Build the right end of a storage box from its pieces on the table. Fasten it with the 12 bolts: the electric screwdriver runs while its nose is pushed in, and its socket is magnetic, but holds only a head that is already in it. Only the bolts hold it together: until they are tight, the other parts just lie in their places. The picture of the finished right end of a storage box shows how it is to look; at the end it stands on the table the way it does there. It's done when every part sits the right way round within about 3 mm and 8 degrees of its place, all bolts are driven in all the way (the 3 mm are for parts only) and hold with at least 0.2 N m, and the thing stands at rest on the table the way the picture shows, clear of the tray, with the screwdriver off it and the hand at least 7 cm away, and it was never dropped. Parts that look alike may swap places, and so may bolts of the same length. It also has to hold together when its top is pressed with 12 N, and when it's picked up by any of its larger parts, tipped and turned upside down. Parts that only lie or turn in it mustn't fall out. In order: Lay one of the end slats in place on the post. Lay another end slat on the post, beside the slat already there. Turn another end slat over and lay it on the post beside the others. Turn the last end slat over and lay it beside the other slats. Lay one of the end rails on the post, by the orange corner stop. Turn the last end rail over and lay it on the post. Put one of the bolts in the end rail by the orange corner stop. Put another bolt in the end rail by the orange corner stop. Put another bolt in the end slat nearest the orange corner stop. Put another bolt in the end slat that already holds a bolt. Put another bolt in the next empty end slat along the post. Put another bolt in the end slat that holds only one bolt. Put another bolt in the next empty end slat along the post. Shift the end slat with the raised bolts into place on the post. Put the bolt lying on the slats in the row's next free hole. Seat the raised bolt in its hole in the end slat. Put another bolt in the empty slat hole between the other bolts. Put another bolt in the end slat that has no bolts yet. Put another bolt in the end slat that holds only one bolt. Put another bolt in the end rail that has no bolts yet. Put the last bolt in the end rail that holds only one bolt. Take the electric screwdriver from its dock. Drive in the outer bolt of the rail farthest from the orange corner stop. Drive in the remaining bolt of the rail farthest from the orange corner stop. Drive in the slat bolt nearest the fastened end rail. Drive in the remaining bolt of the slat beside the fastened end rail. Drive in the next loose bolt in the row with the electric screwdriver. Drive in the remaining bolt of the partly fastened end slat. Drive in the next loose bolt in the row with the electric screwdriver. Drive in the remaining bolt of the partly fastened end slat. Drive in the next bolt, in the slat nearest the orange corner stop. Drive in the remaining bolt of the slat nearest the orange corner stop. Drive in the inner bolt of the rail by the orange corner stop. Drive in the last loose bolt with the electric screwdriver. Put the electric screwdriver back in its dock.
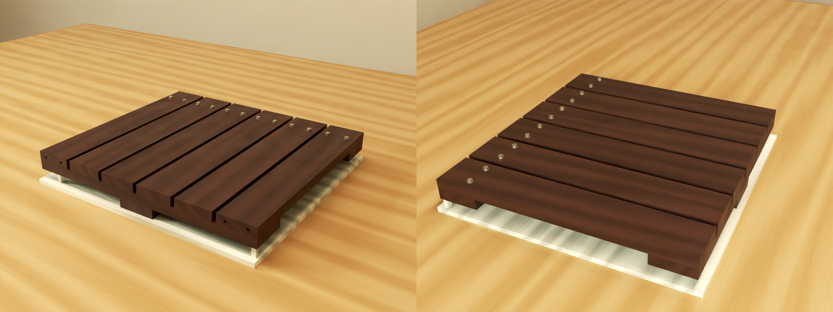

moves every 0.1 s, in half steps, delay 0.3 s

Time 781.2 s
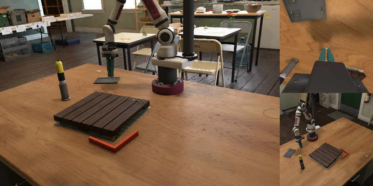C523 R454608573494599491596503471006

R523494430521506491500
R527494423524506490500
R531498412528508491500
R533500404532510488500
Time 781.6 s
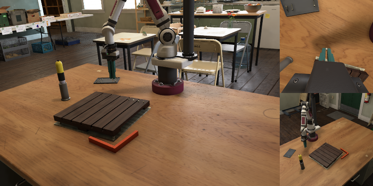C523 R458606561498600506594504467006

R535504400533512486500
R533506399533512486500
R536508399533510486500
R535510400531510485500
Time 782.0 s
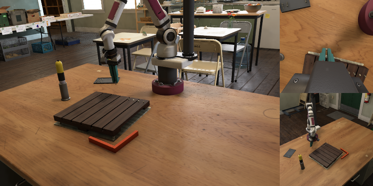C523 R464606543506596528593505463006

R531514412528512486500
R524518429525510489500
R514524458516506493500
R507528483507504495500
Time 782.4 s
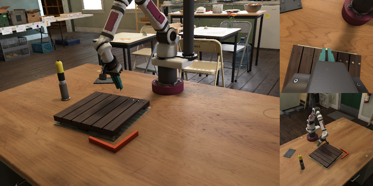C523 R471607523518585549590506458006

R502520497
hold
hold
hold
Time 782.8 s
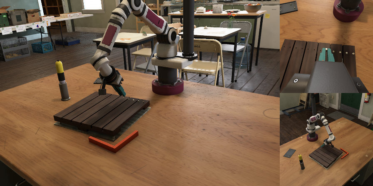C523 R474612516524579557589506454006

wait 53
R500502500
R498504499
R497506498
hold
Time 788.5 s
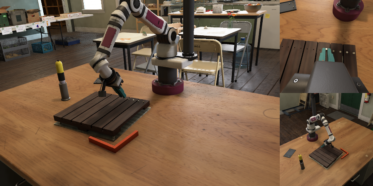C523 R474612516524579556589506454006

R500504500
R499504502
R498504503
R500502504
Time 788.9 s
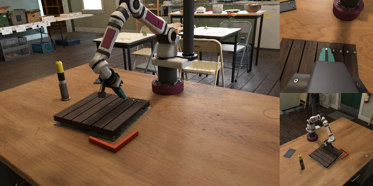C523 R474613515525579557589505454006

R501500503
R503500499
hold
R501502498
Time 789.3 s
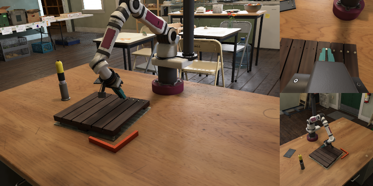C523 R474614516524579556589505454006

R498502499
hold
R499502502
hold
